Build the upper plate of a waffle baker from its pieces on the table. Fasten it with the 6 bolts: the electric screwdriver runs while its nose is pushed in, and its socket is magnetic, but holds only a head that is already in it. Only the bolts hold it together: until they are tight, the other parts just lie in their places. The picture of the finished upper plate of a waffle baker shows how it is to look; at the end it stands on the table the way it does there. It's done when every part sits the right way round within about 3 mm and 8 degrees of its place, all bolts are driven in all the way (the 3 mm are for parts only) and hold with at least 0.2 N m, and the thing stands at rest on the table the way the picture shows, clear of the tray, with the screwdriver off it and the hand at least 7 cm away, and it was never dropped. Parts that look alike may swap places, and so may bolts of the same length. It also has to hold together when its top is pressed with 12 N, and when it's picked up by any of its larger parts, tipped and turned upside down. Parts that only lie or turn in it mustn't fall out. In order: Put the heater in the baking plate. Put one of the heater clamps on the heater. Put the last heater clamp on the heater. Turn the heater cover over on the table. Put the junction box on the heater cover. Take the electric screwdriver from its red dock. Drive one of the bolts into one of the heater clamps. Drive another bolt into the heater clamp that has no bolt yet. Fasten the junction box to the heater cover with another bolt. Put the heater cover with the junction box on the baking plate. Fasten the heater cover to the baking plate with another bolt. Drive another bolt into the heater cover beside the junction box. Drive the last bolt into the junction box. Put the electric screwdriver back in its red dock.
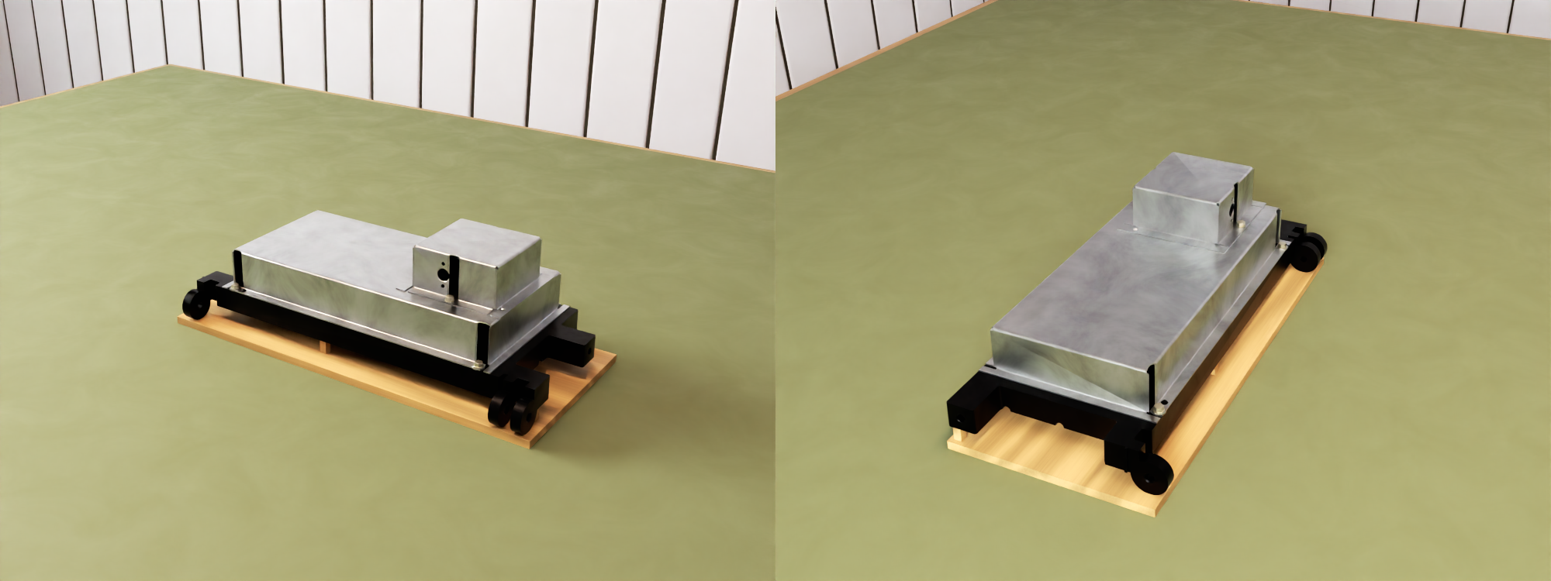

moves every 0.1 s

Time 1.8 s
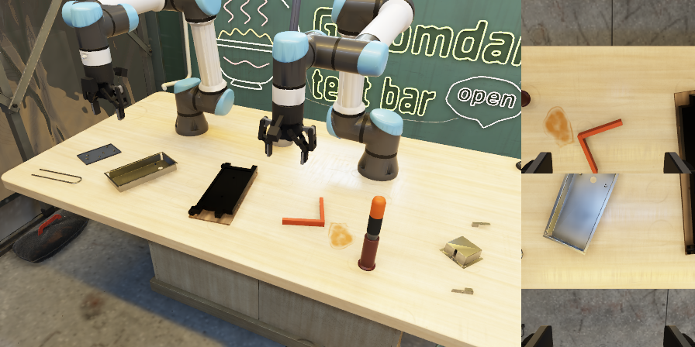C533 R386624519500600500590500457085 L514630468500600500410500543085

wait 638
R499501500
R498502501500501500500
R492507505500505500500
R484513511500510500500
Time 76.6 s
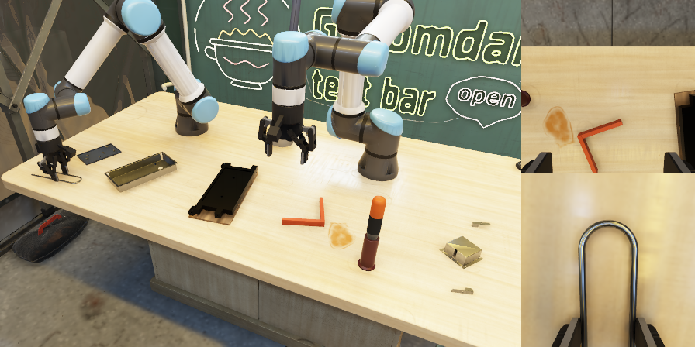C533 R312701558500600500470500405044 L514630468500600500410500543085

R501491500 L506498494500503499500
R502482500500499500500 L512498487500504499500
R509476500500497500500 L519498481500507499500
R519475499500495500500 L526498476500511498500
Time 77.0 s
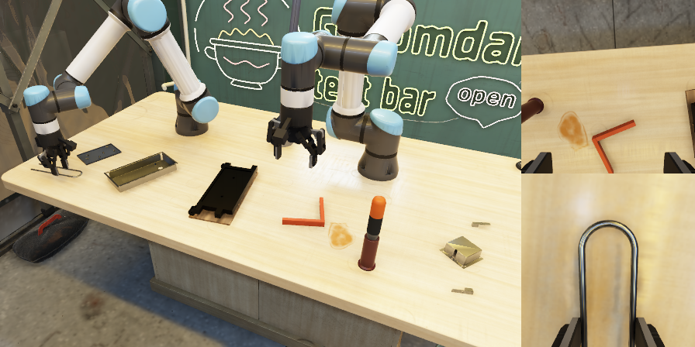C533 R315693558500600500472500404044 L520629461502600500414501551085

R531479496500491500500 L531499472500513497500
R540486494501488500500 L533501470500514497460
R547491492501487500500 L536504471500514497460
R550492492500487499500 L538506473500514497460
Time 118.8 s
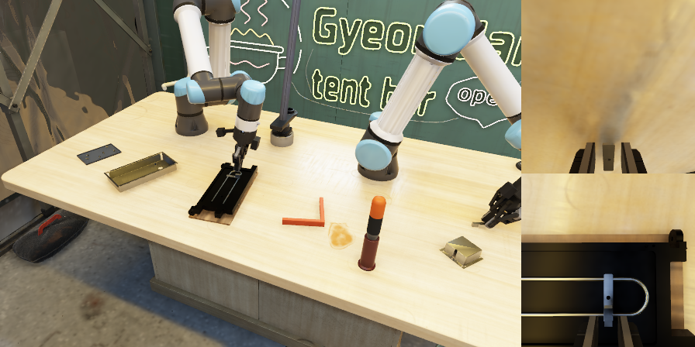C533 R478683545480598505528500596016 L673699487450586504491500400022

R501498500 L501507499
R501499499 L500504499
L500503499
hold
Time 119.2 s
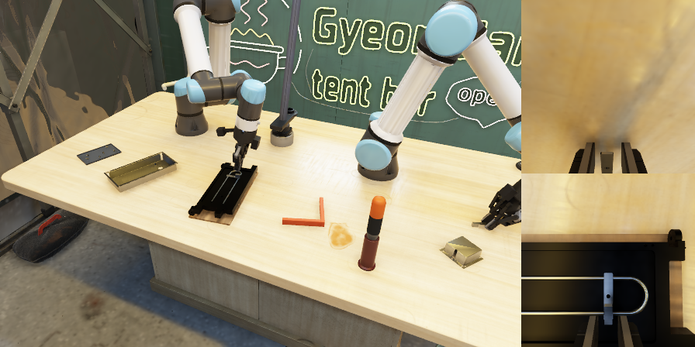C533 R478682545480598506528500596016 L673699487450586504491500400022

L500503500500500500478
hold
hold
hold
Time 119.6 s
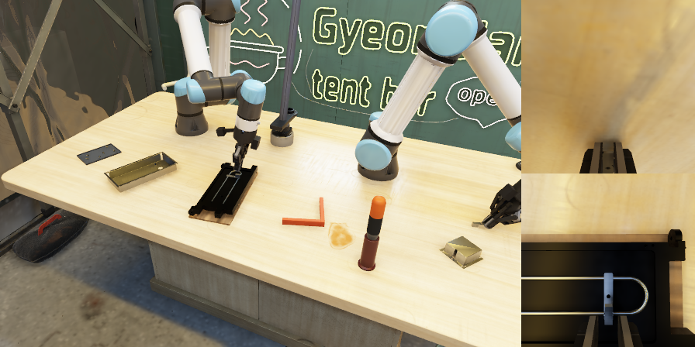C533 R478682545480598506528500596016 L674699487450586504491500400009

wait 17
L499502500
L499501500
R500499498500502499500 L499498500
R499499495500506496500 L498490500499501501500
R498498491500511493500 L495481499498503501500
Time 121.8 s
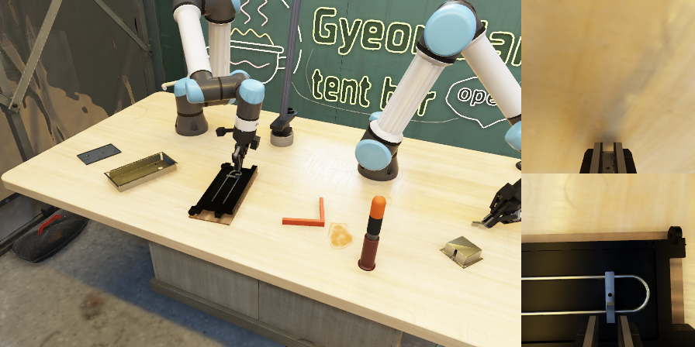C533 R478682544483598506532499595016 L673698487449586504491499400009

R498497487500516491500 L485477496496506502500
R498495484500520488503 L474478493493510504500
R497495483501523486500 L464483490489514505500
R496494481503524485500 L455487488486517507500
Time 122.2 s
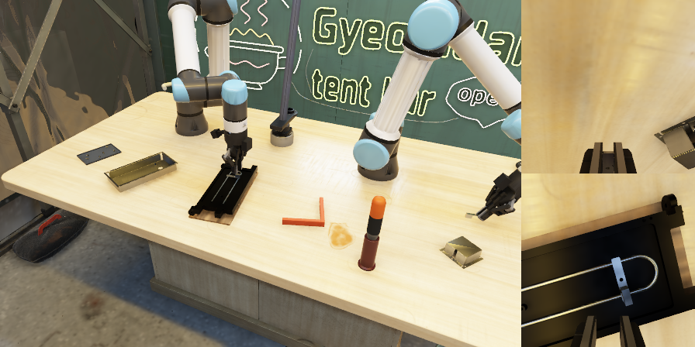C533 R477680537502600509557492582020 L663689484446584503477488404009

R497494481505524486500 L451491488485519507500
R497494482506524486500 L451491489484519507500
R498494482507524486500 L452491489484518507500
R499493481508524486500 L452490488483518507500
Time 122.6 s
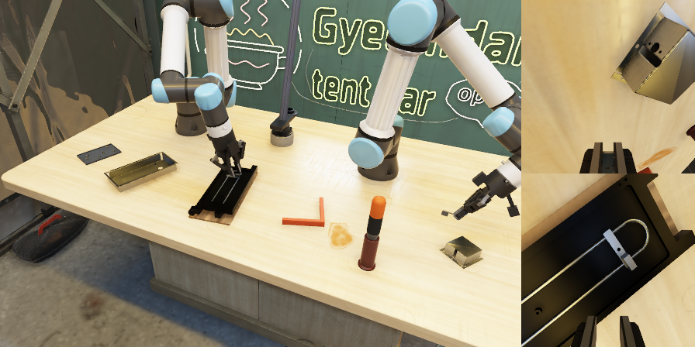C533 R476677529526596512578472555019 L641685479439579500453464419009

R499493482510523486500 L453490488482517507500
R498494481511523486500 L452490487481517506500
R499496481513522487500 L449490488481517506500
R499495481514521486500 L446489490479518506500
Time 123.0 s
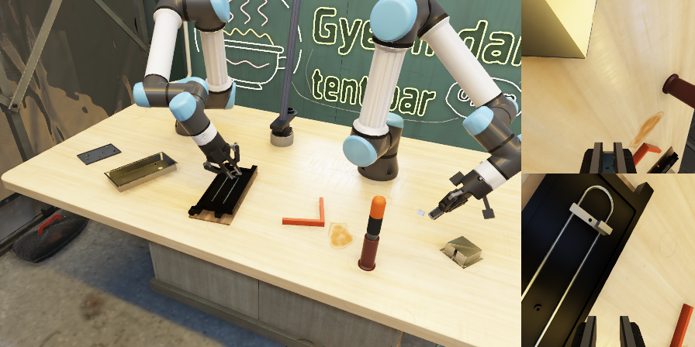C533 R475675521549586514584449520019 L620680474432573497439441447009

R498495481515520486500 L446489494477518506500
R498494481516519487500 L446489497476518506500
R498494481517518487500 L442489499475518506500
R497494482518518487500 L439489500474517506500
